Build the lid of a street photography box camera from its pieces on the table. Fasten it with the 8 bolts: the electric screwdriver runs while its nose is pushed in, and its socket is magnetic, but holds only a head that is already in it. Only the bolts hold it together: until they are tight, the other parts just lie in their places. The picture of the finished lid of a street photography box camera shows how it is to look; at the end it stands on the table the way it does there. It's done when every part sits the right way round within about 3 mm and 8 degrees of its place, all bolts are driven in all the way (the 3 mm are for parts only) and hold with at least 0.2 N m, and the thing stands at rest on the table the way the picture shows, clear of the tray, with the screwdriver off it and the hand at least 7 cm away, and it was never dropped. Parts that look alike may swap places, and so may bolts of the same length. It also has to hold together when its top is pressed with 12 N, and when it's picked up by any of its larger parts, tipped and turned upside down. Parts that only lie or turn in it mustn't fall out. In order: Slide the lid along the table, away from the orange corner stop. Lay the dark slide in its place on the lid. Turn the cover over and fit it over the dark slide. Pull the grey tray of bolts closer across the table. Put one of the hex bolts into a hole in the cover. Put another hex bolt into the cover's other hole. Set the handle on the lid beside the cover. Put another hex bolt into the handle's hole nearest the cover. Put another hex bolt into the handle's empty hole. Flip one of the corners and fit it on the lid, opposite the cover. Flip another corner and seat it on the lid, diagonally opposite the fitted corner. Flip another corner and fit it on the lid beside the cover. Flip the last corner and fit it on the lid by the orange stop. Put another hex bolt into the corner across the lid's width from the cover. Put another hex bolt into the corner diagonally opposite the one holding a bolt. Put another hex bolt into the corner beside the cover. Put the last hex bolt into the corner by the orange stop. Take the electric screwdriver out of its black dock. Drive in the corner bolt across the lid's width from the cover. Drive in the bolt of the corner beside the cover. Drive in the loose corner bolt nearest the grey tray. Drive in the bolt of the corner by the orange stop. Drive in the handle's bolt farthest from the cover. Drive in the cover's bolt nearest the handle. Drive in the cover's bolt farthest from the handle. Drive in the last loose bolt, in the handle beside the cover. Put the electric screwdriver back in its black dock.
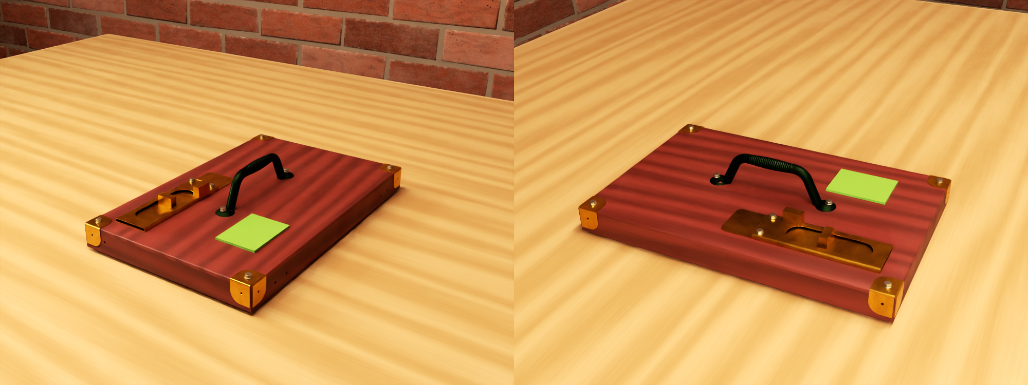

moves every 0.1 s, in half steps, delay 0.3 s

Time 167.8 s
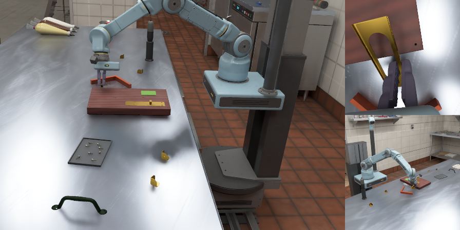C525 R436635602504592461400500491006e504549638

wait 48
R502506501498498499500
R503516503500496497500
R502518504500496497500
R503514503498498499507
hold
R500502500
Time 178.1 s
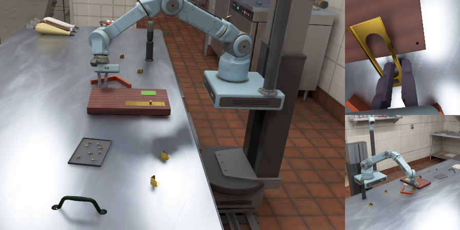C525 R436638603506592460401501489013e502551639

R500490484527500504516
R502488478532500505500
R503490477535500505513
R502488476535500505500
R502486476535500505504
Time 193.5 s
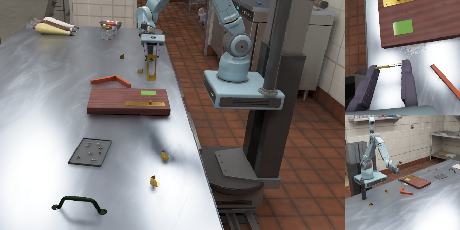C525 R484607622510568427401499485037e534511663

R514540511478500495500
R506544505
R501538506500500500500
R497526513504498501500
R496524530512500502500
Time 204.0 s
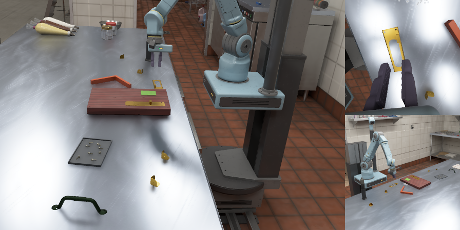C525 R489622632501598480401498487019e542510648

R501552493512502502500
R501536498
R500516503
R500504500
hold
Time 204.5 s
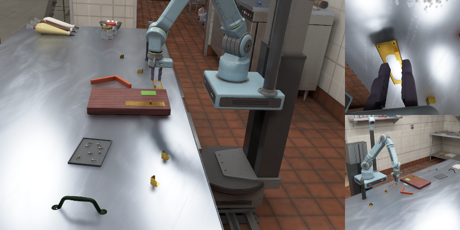C525 R490635627497600500401497487019e540518629

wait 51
R500502500
R500508500
R503516500501500498500
R503520500
R503522500501500498500
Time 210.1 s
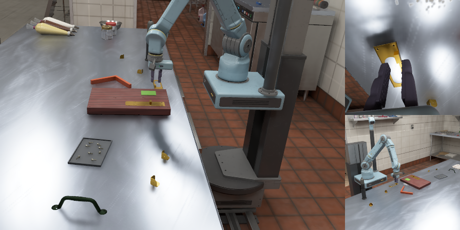C525 R490637627497600499401497487019e539519629

R503516500
R504510498
hold
hold
R500502500501500498486
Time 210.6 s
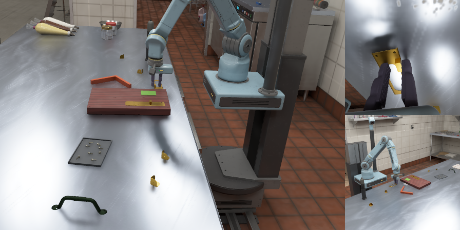C525 R491642627498600500401498487019e536522627

hold
R500500500
hold
hold
R500500500500500500497
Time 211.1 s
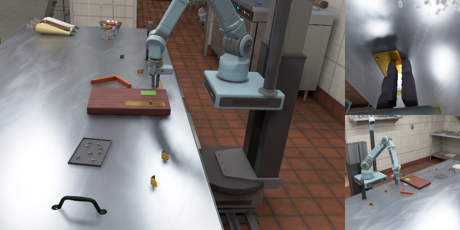C525 R491642627499600501401499487007e536523627

hold
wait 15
R500498500
R500484500
R498470499
R500462497500506500500
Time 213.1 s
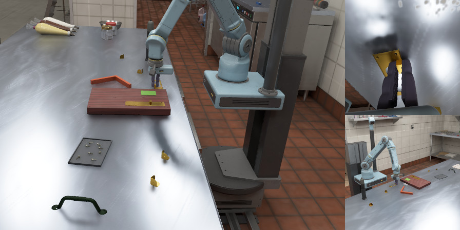C525 R491642627499600501401499487007e536522627

R500462490500516500500
R495468478500526500500
R491474464500534500500
R491480457500536500500
R492482452500536500500
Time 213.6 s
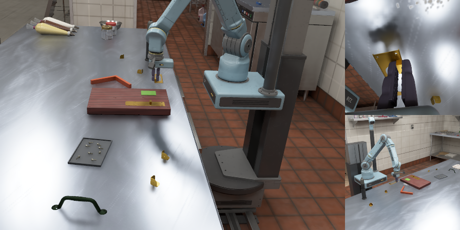C525 R491634625499600501400499495007e541519627

R490484448500538500500
R490486446500538500500
R493488445499538502500
R492490447499536502500
R492490447500536500500
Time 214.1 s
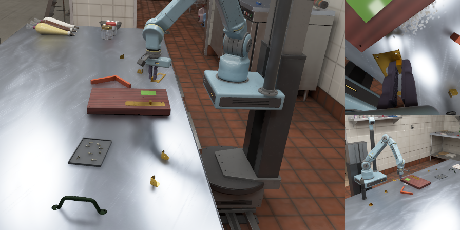C525 R488628612500600501405499530007e547521618

R492492447500538500500
R492492447500538500500
R490492446498536499500
R489494444500536500500
R489494444499538502500
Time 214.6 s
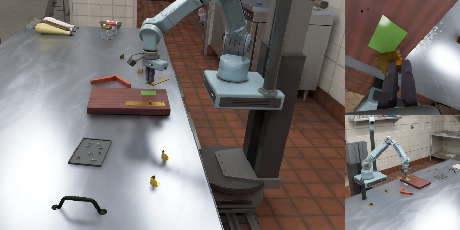C525 R486625597499600501421499562007e552527608

R490496446499536502500
R490498448500536500500
R493500448500536500500
R494502451500538500500
R493506455500536500500
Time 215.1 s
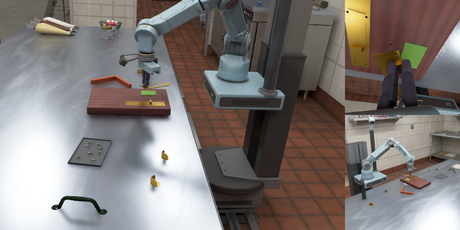C525 R483624582500600500448499585007e554535599

R493510458499534502500
R497512466499530502500
R498516477500526500500
R499524489500516500500
R500528497500506500500
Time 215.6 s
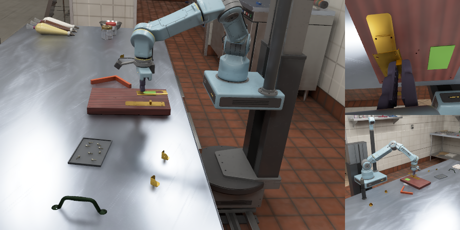C525 R481625570500600500479500598007e555545591

R499518502
R499506502
R502500501
hold
hold
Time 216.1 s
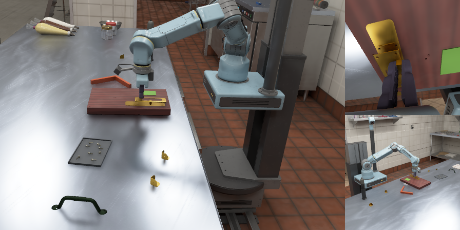C525 R481631568500600501490499599007e554551588

hold
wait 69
R496502499499502502500e505510494
R493506499497504503500
R494510498499504504500e507518488
R497510500
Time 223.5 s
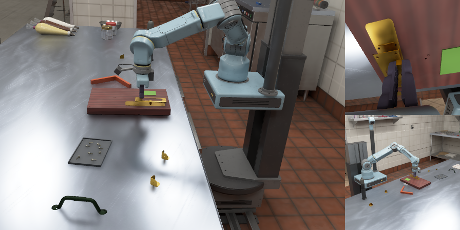C525 R481631568500600500490500599007e555551588

R501508498500500500500e505514491
R500506500
R498506499
R498504499
R500504500
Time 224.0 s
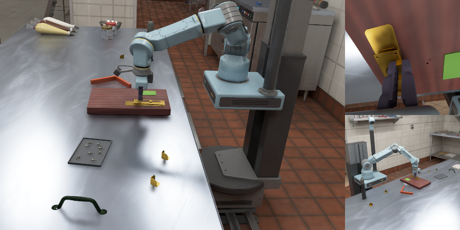C525 R480633568498600500492500600007e556555585

hold
R500500500
hold
hold
hold
hold
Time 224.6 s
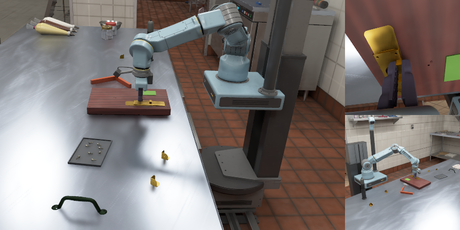C525 R480634567498600500492500600007e556556585

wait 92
R499502502
hold
R499504502500498500500
hold
R499500502500498500500
R499500502500496500500
hold
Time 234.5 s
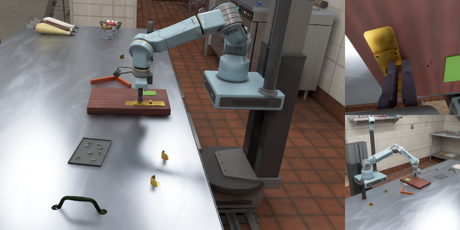C525 R480634568498600500491500600007e555556585

R500500500500496500500
R500502500
R500502500499498502500
hold
hold
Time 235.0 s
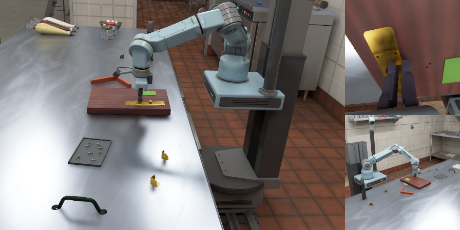C525 R479634568498600500488500599007e555556585

R501502498502502501500
R501502498502504501500
R501502498500504500500
hold
hold
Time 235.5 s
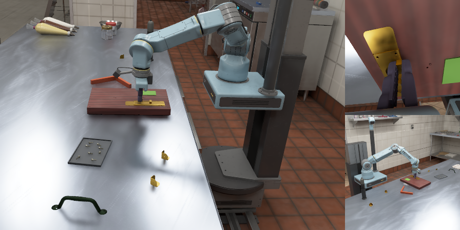C525 R479634568498600499488500599007e555556585

hold
hold
hold
Re495492506
hold
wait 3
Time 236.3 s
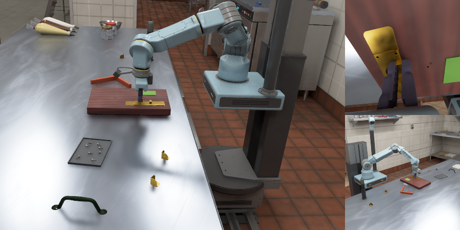C525 R480634568498600499490501599007e555555586

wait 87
R500500500
hold
R503500500
hold
R500502500
hold
hold
hold
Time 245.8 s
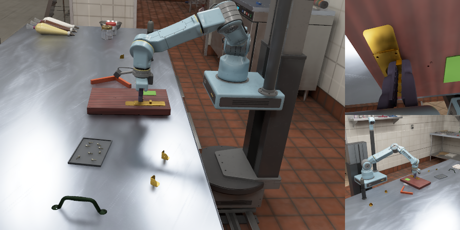C525 R480634568498600499490501599007e555555586

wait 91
R500500500500500500510
hold
hold
hold
hold
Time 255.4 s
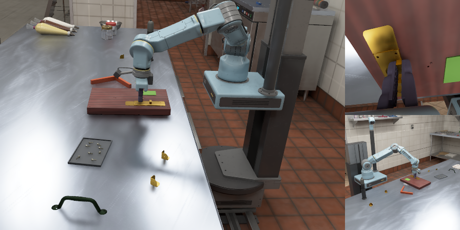C525 R480635568498600499490500599012e555555586

hold
R499498502
hold
hold
R502500501
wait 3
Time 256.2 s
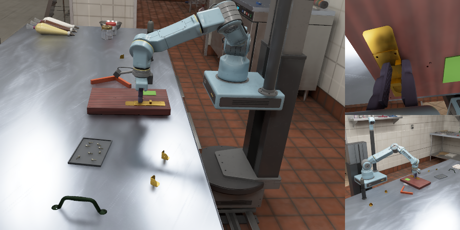C525 R480634568498600499490500599017e555554586

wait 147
R498492499
R498480499
R497468500
R499460502500502500504
R485464516
R461474535501504498511
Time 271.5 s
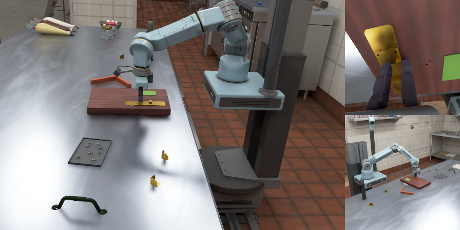C525 R480632568498600499490500599017e555553587

R441484550501506498500
R435494555500506500506
R433500557500506500500
R431502560500506500503
R438504558500506500500
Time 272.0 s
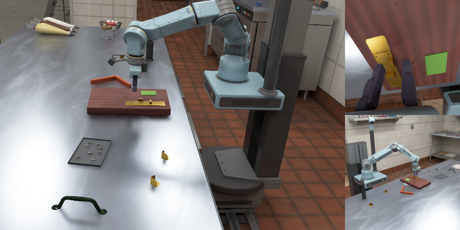C525 R472624575498600500493500600028e549550591

R444504553
R457504540500502500500
R470504527500502500500
R483504515500502500500
R492502506500502500505
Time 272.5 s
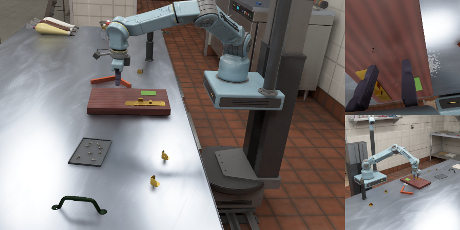C525 R455624590499600500498500600039e534553598

R500500500500500500500
R501500498500500500497
R500500500
hold
hold
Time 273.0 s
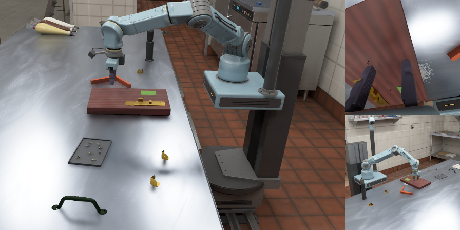C525 R450625594499600500499500600044e530554600

hold
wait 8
B500504500
B500511500
B500519500
B500526500
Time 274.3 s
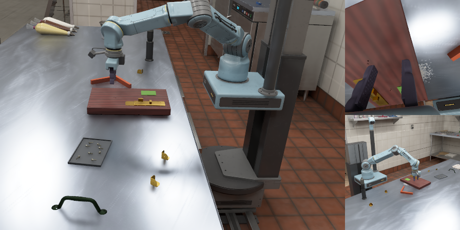C525 R450625594499600500499500600041e530554600

B500533501
B500540501
B501545501
B501551500
B500556500
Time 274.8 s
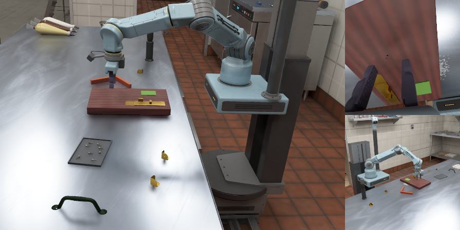C525 R452625581499600500499500600041e531554589

B500560501
B500563501
B500566501
B501568501
B501569501
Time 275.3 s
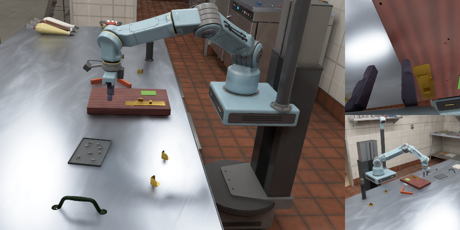C525 R455625550499600500499500600041e534554560

B500569501
B501568501
B501565500
B500563500
B501560501
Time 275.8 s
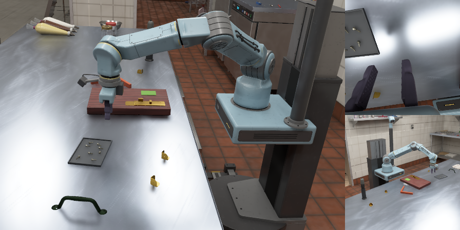C525 R459625512499600500498500600041e538554523

B501556501
B500551501
B500546501
B501540500
B501532500
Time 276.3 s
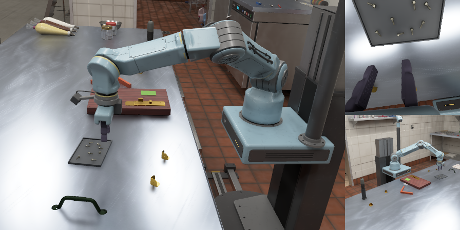C525 R462625479499600500498500600041e541554489

B500525500
B500518500
B500511500
hold
hold
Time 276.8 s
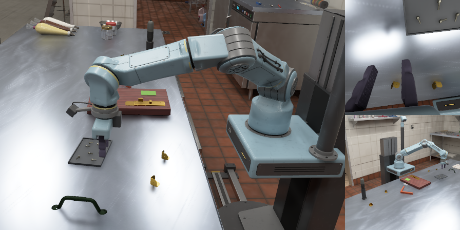C525 R464625460499600500498500600041e543554468

hold
hold
hold
hold
hold
hold
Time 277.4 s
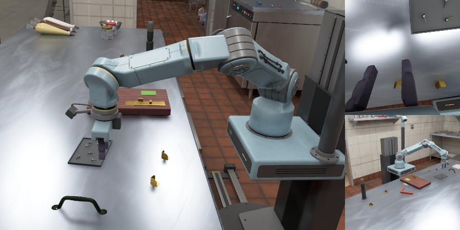C525 R464625459499600500498500600041e544554466

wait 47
R495500503500500500505
R483502515500502500500
R468506530
R452510543500504500500
R441512553500504500500
R436516559500506500500
R435518564500506500500
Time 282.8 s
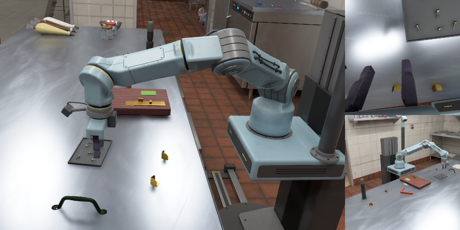C525 R459626463499600500499500600046e540555467

R433522567500506500505
R434524565500506500500
R442532556500506500497
R458534538498504499500
R478532518
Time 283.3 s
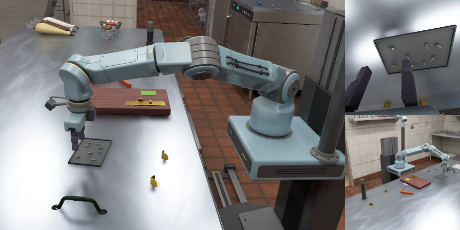C525 R442631480499600500505500600051e524564479

R493524505
R500512500
hold
R500500500
hold
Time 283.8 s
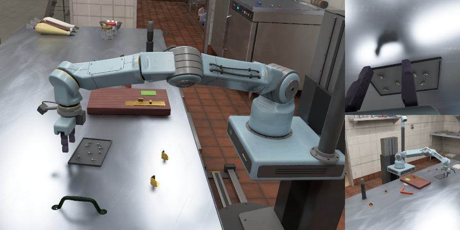C525 R434639487500600500507500600048e514573488

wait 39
R500502500
R501510498500502500500
R504520498
R507522498
R508518499
R510510500
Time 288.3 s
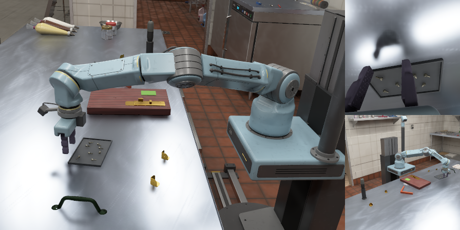C525 R434640487500600500508500600048e514574488

R513504500
R517500504
R528500507
R532500511501500498500
R535502511
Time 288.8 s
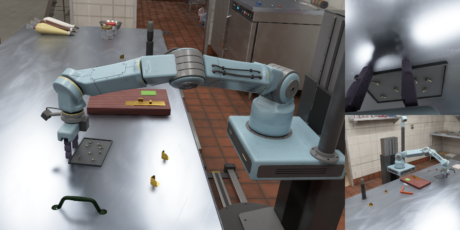C525 R436643487499600500508500600048e516574485

R536502509
R538500507
R536500509
R535500511
R538504510
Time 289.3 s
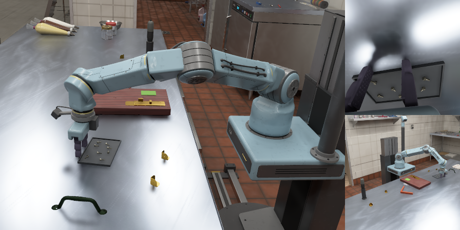C525 R444643490499600500509500600049e521567481

R538498510500498497497
R537502512500498497503
R534502512
R534502509
R531496507501496498492
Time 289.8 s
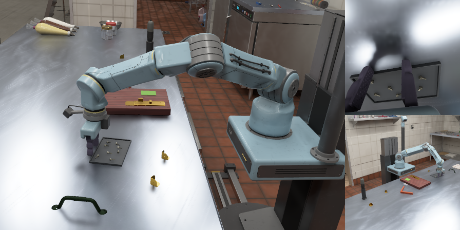C525 R452643492498600500509500600047e526561478

R522496505503496497500
hold
R506504502
R504506501
hold
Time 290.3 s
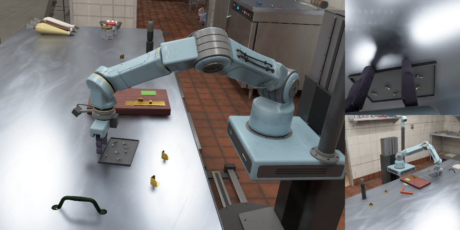C525 R457642494499600501509500600046e530557476

hold
R504502501501498498505
hold
hold
R504498498498498499496
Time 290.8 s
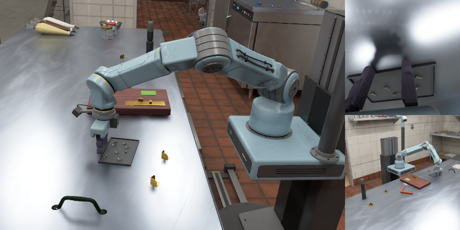C525 R458643494499600500509500600045e530557476

hold
hold
R503504500
hold
hold
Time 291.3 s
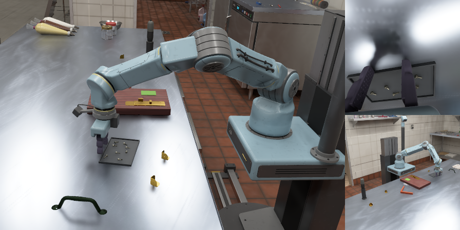C525 R458642494499600500509500600047e530557476

R503502500501498498500
R503502500501498498504
hold
hold
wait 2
R501502498
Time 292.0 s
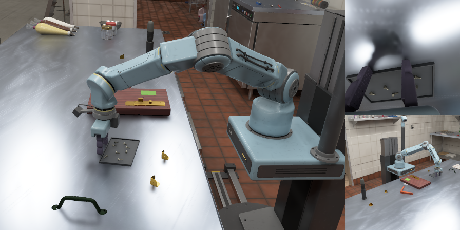C525 R458643495499600500509500600050e530557476

R501496498500498500497
R501502498
R501502498
hold
hold
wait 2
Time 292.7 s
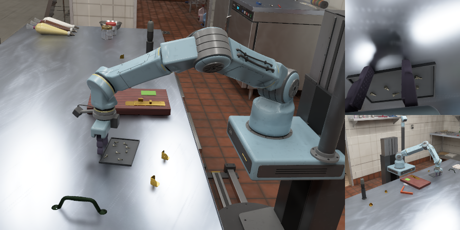C525 R458643494499600500509500600047e530557476

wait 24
R498500499
R493500497
R487496494
R487486494
R490478497
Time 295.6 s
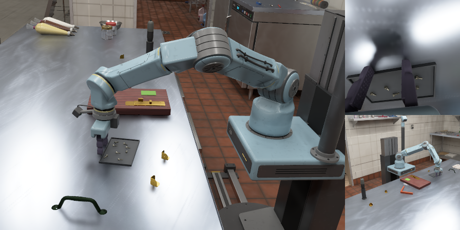C525 R458643494499600500508500600047e530557476

R494476498500498503500
R500476497501496506500
R508480494501490511500
R515482491500486516489
R523476485498480522500
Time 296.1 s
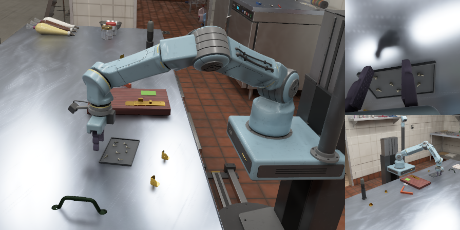C525 R455638493498600500507500600047e529557477

R527470483500478526478
R529468480499476527500
R529468480496476527492e557444500
R529466480494478526500
R530468478494478526500
